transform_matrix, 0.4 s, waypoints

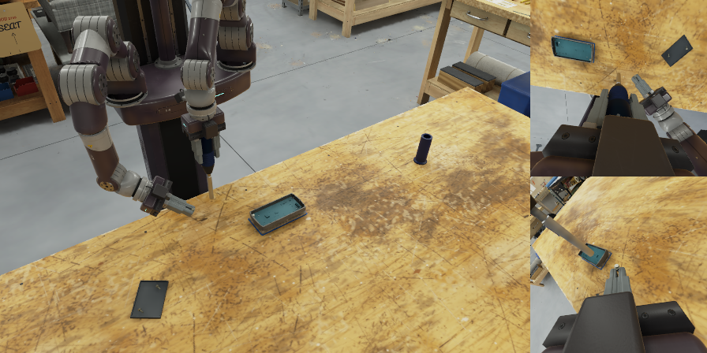R 400 -166 900, 52 69 -50, 63 -70 -32, 3. L 415 -100 1078, 1 0 -100, 0 -100 0, 37. Base. Camera 1256 -453 1767, -65 41 -65, 53 85 0
right matrix: 0.576 0.633 0.518 0.400 0.150 -0.704 0.694 -0.166 0.804 -0.322 -0.500 0.900; gripper: 0.003
left matrix: 1.000 -0.004 0.005 0.415 -0.004 -1.000 -0.001 -0.100 0.005 0.001 -1.000 1.078; gripper: 0.037
base: 0.000 0.000 0.000

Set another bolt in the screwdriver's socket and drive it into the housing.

right matrix: 0.321 0.767 0.556 0.388 0.207 -0.630 0.749 -0.147 0.924 -0.125 -0.361 0.903; gripper: 0.000
left matrix: 1.000 -0.004 0.006 0.415 -0.004 -1.000 -0.001 -0.101 0.006 0.001 -1.000 1.079; gripper: 0.027
